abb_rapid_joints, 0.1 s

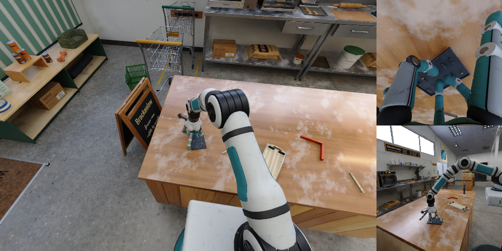R joints -24 61 77 0 42 102, 631 260 34, -1 0 -100, 22 -98 0, 17, tips 0 -16 132, 112 -36 130, 10 13 132, -10 13 133, -113 -36 129. Torso joints 720. Base. Camera 18 200 900, 61 9 -78, 15 -99 0
MoveAbsJ [-24.4,61.1,77.2,0.1,42.0,101.7], vmax, fine, tool0;
g_MoveTo 17.0;
Set_thumb [0.0,-16.2,132.4];
Set_index [111.6,-36.1,130.4];
Set_middle [9.9,13.2,132.4];
Set_ring [-9.8,13.5,132.6];
Set_little [-113.0,-36.3,129.2];
Set_torso [720.0];
Set_base [0.0,0.0,0.0];

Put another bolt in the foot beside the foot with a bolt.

MoveAbsJ [-24.5,61.8,76.1,0.3,42.0,101.8], vmax, fine, tool0;
g_MoveTo 17.5;
Set_thumb [0.0,-16.1,132.0];
Set_index [113.1,-36.8,128.9];
Set_middle [9.6,13.8,132.5];
Set_ring [-9.7,13.5,131.9];
Set_little [-112.1,-36.2,129.5];
Set_base [0.0,0.1,0.0];
